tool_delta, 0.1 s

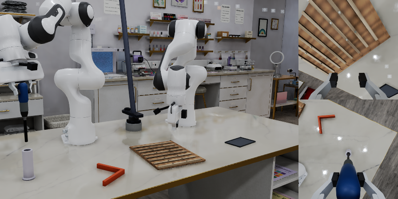R -462 169 1109, 30 94 -18, -53 1 -85, 34. L 130 378 1420, 0 100 0, 29 0 96, 40. Camera 509, 0 17 98, 100 -1 0

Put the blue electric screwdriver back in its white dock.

R494500518500500500466 L500500500500500500500
